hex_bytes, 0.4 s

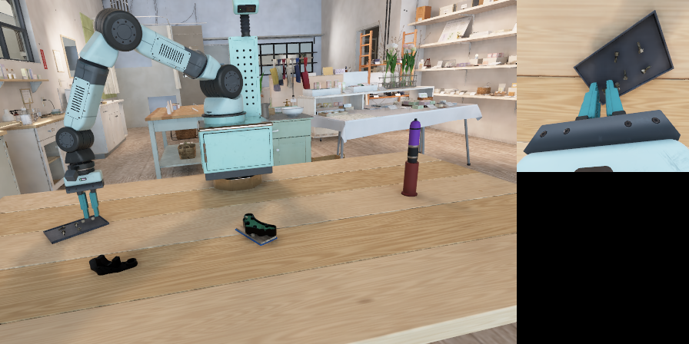R -521 362 854, 4 99 -10, -92 0 -39, 16. Camera 392, -2 29 96, 100 6 0

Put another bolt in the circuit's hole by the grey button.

83380388F800800800D54
